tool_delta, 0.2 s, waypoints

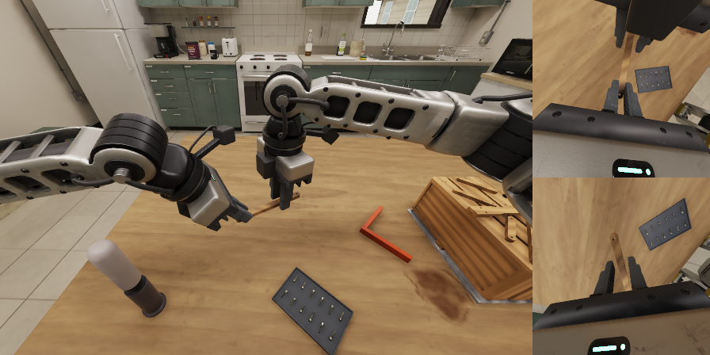R 29 283 285, 0 100 0, 48 0 -87, 25. L -45 281 245, 50 82 27, 48 0 -88, 10. Base. Camera 485, 0 62 78, 100 0 0

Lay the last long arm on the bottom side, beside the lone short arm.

R500500502500500500503 L500500500500500500490 B500500500
